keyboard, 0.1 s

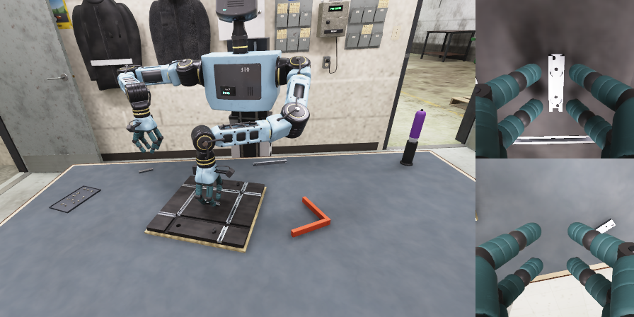R -371 406 907, 1 100 0, -97 1 26, 22, tips 19 -19 131, 19 19 131, -19 19 131, -19 -19 131. L -117 506 690, 1 100 0, -32 0 -95, 23, tips 19 20 131, 19 -19 131, -19 -19 131, -19 19 131. Base. Camera 548, -2 46 89, 100 5 0

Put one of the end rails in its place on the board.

L> f2
